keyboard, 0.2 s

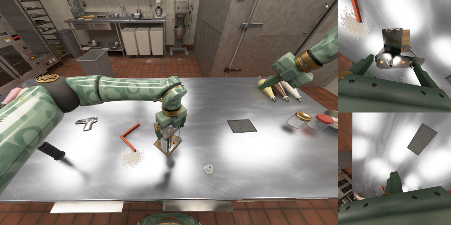R 389 265 404, -32 88 34, 65 47 -60, 0. L 8 412 286, 0 100 1, 85 0 53, 110. Base. Head 0 46. Camera 576, 0 72 69, 100 0 0

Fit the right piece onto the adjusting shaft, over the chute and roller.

L> r11
